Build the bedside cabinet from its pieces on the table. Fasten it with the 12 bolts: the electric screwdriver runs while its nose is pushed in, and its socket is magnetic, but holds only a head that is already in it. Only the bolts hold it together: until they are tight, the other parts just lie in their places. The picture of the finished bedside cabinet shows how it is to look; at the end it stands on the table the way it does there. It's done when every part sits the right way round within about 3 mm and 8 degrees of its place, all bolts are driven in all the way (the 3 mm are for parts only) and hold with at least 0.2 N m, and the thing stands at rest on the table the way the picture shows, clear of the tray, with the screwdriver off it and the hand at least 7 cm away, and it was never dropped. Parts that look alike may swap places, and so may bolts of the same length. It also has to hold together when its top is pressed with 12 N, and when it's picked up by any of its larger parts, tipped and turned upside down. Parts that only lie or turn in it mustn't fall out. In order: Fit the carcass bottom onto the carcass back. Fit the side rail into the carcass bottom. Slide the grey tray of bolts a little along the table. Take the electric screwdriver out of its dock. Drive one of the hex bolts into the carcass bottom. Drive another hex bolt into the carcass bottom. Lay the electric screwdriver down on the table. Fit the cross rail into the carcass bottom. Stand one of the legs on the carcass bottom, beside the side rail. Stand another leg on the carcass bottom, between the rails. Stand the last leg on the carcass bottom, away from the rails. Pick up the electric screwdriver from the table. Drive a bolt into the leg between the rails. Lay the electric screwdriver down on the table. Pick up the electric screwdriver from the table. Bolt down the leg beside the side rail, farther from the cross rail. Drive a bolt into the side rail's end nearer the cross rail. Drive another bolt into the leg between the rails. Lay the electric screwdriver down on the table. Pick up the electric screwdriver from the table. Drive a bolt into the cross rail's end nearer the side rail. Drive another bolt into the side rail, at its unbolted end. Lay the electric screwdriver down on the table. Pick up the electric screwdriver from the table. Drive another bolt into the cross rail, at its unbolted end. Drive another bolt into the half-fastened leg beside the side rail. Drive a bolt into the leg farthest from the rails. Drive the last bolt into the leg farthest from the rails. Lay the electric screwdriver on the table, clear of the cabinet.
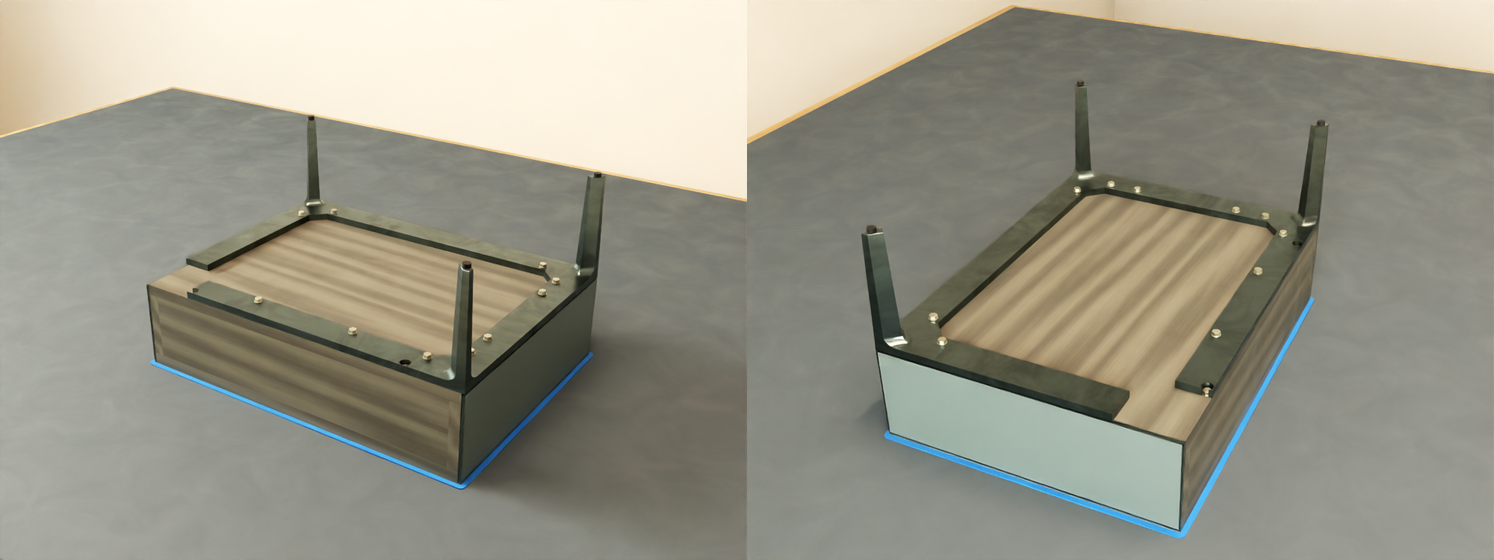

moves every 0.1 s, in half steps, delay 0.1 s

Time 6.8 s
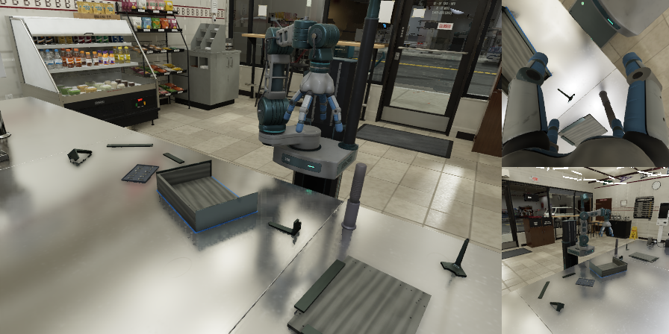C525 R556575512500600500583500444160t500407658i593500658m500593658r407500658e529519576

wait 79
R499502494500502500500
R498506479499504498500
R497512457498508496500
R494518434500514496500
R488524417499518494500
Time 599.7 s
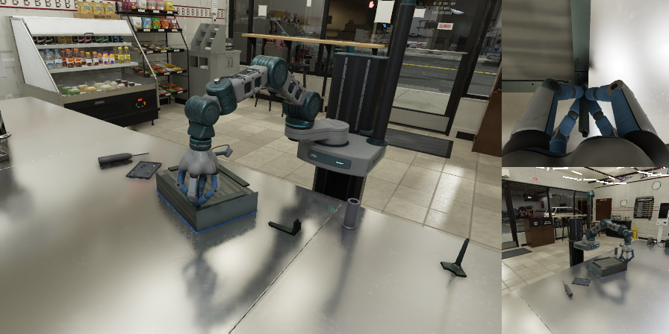C525 R469622457494600495487494401013t500483654i513500653m500515653r486500653e517538514

R498504501i492499496m499489494r509499495
Ri491499495m499489494r509499495
Ri491499495m499489494r509499495
R500504500i491499495m499489494r509499495
Ri492499496m498489494r509499495
R502504499i492499496m498489494r509499495
Ri492499496m498489494r509499495
R501504502i492499496m498489494r509499495
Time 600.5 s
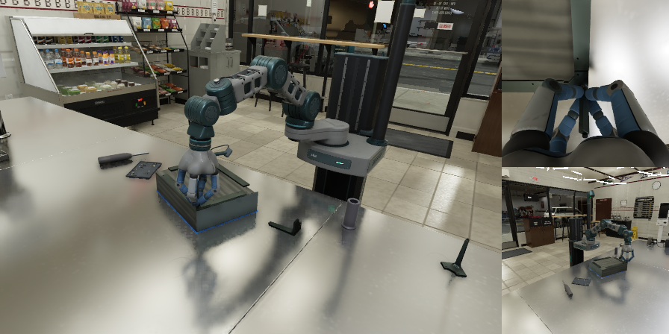C525 R469622457494600495487494401013t500483654i513500653m500515653r486500653e517538514

Ri492499496m498489494r509499495
Ri492499496m498489494r509499495
R499506503i492499496m498489494r509499495
R498506501i492499496m498489494r509499495
Ri492499496m498489494r509499495
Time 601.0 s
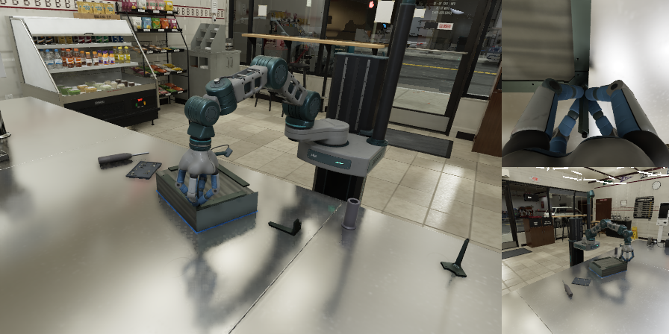C525 R469622457494600495487494401013t500483654i513500653m500515653r486500653e517538514

Ri492499496m498489494r509499495
R500506500i492499496m498489494r509499495
R502506499i492499496m498489494r509499495
Ri492499496m498489494r509499495
Ri492499496m498489494r509499495
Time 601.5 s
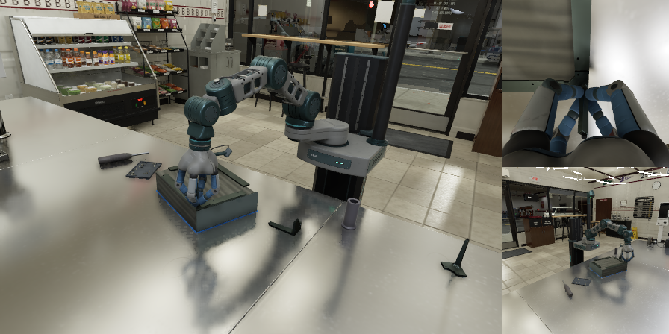C525 R469623457494600495487494401013t500483654i513500653m500515653r486500653e517539514

Ri492499496m498489494r509499495
Ri492499496m498489494r509499495
Ri492499496m498489494r509499495
Ri492499496m498489494r509499495
Ri492499496m498489494r509499495
Ri492499496m498489494r509499495
Ri492499496m498489494r509499495
Ri492499496m498489494r509499495
Ri492499496m498489494r509499495
Ri492499496m498489494r509499495
Ri492499496m498489494r509499495
Ri492499496m498489494r509499495
Ri492499496m498489494r509499495
Ri492499496m498489494r509499495
Ri492499496m498489494r509499495
Ri492499496m498489494r509499495
Ri492499496m498489494r510499495
Ri492499496m498489494r510499495
Ri492499496m498489494r510499494
Ri492499496m498489494r510499494
Ri492499496m498489494r510499494
Rt500507497i492499496m498489494r509499495
Ri492499496m498489494r509499495
Ri492499496m498489494r509499495
Ri492499496m498489494r510499495
Ri492499496m498489494r510499495
Ri492499496m498489494r510499495
Ri492499496m498489494r510499494
Ri492499496m498489494r510499494
Ri492499496m497489494r510499494
Ri492499496m497489494r509499495
Ri492499496m497489494r509499495
Ri492499496m497489494r510499495
Ri492499496m497489494r510499495
Ri492499496m497489494r510499495
Ri492499496m497489494r510499494
Ri492499496m497489494r510499494
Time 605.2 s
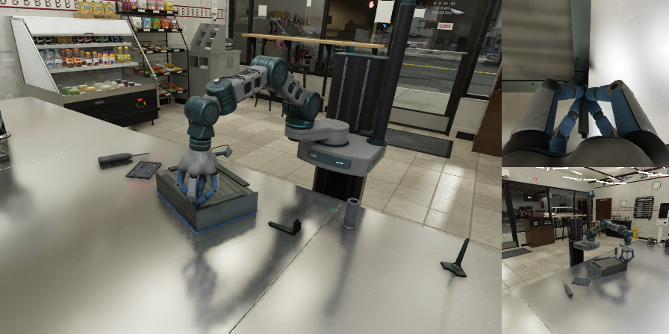C525 R469623457494600495487494401013t500483654i513500653m500515653r486500653e517539514

Ri492499496m497489494r510499494
R503504501i492499496m497489494r510499495
R503502501i492499496m497489494r510499495
Ri492499496m497489494r510499495
Ri492499496m497489494r510499495
R503502501i492499496m497489494r510499494
Ri492499496m497489494r510499494
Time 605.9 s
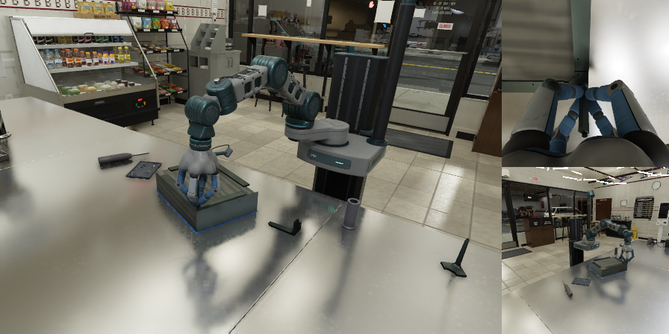C525 R469622457494600495487494401013t500483654i513500653m500515653r486500653e518538515

Ri492499496m497489494r510499494
Ri492499496m497489494r509499495
Ri492499496m497489494r509499495
R503504501i492499496m497489494r509499495
Ri492499496m497489494r509499495
Ri492499496m497489494r510499495
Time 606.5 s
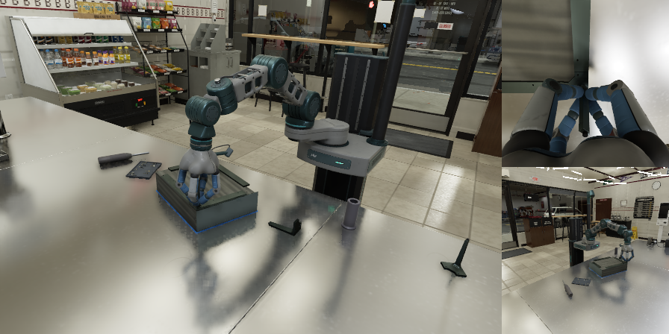C525 R470622457494600495487494401013t500483654i513500653m500515653r486500653e518538515

R500502500i489500494m500488494r511500494
R498502501t500505498
Rt500505498i492500496r508500496
R498502501
hold
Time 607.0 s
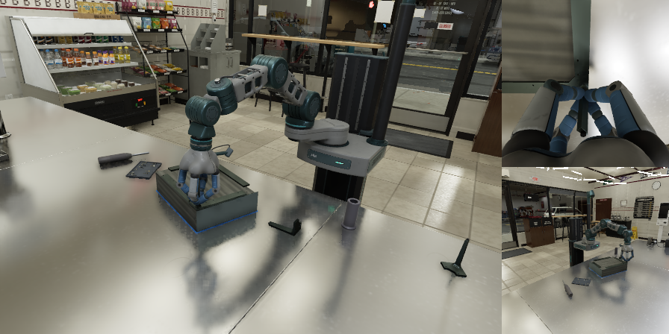C525 R470622458494600495487494401007t500485653i510500652m500511652r490500652e518538515

R500504500
R500506500
hold
hold
hold
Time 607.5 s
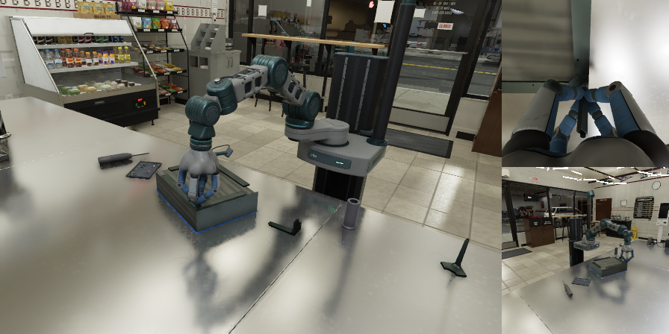C525 R469623458494600495487494401007t500486653i510500652m500511652r490500652e518538515

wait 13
Rr509500495
hold
hold
hold
hold
hold
Ri493500496
hold
hold
hold
hold
hold
hold
hold
hold
hold
hold
hold
Rm499491496
Rm499491496
Rm499491496
Rt500504499i495500498m500494497r506500497
R502504499t500501499i499500499m500498499r502500499
R501502497t500499500i501500500m500501500r499500500
Rt500497500i503500500m500503500r497500500
Rt500494500i507500500m500506500r493500500
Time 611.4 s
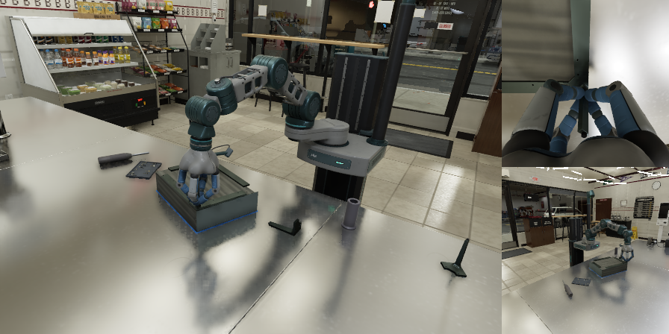C525 R470622457494600495487494401009t500485653i511500652m500512653r489500652e518538514

Rt500478503i526500504m500524503r475500503
Rt500479503m500523504r475500504
Rt500485503i519500504
Ri509500502m500508502r492500502
Rm500504501r497500501
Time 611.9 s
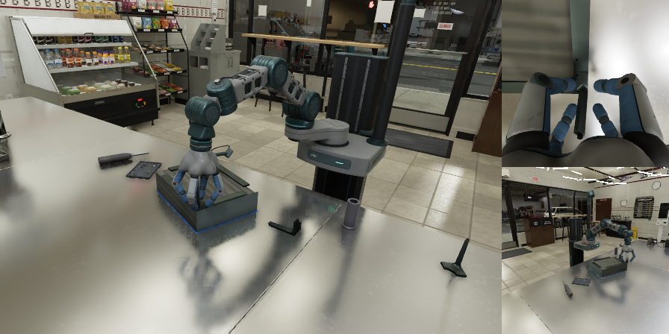C525 R470623457494600495487494401055t500462657i536500656m500536656r463500656e518538514

R500498500t500492500i509500501m500509501r492500501
R500490500t500484500i516500500m500517500r484500500
R500482500500496500500t500494500i507500500m500507500r493500500
R500476500500484500500t500488500i514500500m500514500r486500500
R501474502500468500500t500491500i511500500m500510500r490500500
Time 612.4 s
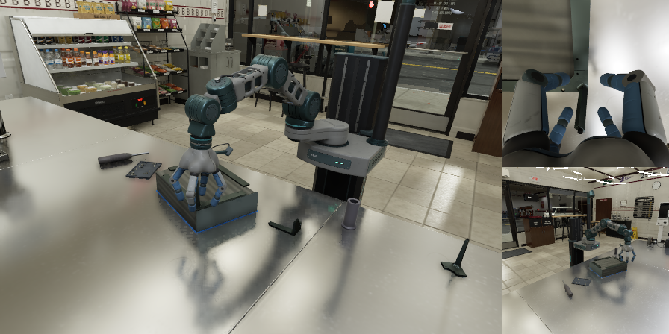C525 R470620457494600495490494401080t500450657i549500657m500549657r451500657e518537515

R499474503500456500500
R500476500499450498500r495500500
R499484498499456498500m500502500
R497490499500468500500
R498494501500484500500
